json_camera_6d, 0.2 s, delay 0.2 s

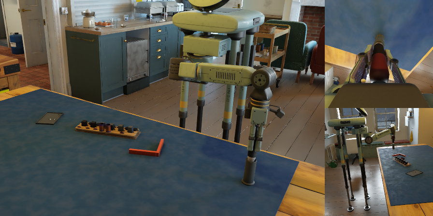R 333 130 1158, -4 94 33, 22 -32 92, 30. Base. Camera 707, 2 -93 -37
{"arm": {"position": [0.333, 0.130, 1.158], "rotation": [-0.975, -0.106, 0.195, 0.220, -0.317, 0.923], "gripper": 0.030}, "base": [0.000, 0.000, 0.000]}

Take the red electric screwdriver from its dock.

{"arm": {"position": [0.335, 0.075, 1.133], "rotation": [-0.975, -0.103, 0.198, 0.222, -0.345, 0.912], "gripper": 0.001}, "base": [0.000, 0.000, 0.000]}
